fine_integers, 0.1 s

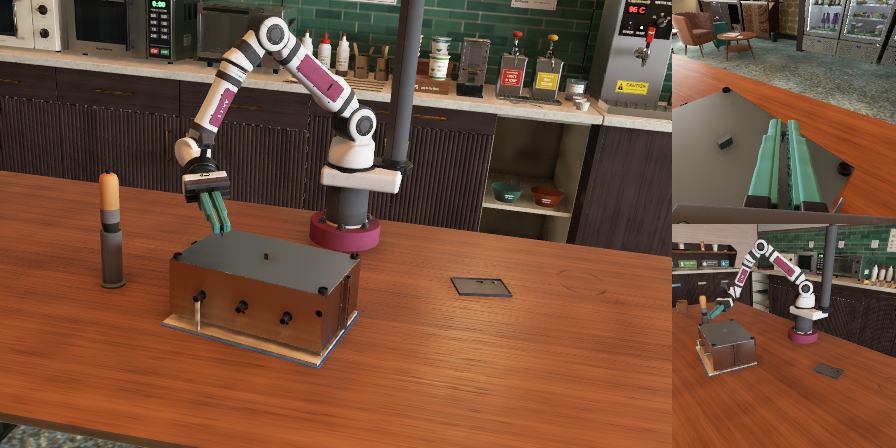R 458 -163 935, 81 51 -29, 52 -85 -8, 6. Camera 1500 181 1355, -93 -13 -35, -16 98 8
45762,-16289,93523,-21910,-5463,-15880,609

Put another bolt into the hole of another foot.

46836,-18505,91885,-22356,-4913,-17212,9
